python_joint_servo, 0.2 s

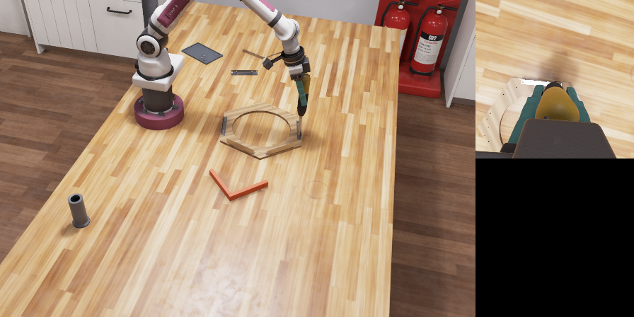R joints 0 30 96 -6 43 -26, 490 11 160, 29 5 -96, 19 -98 0, 31. Camera 603 -1361 1107, -17 73 -66, 97 25 2
arm.servo_j([0.005, 0.526, 1.678, -0.100, 0.754, -0.451])
arm.gripper.move(0.031)

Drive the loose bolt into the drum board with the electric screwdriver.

arm.servo_j([0.004, 0.524, 1.678, -0.103, 0.755, -0.448])
arm.gripper.move(0.000)
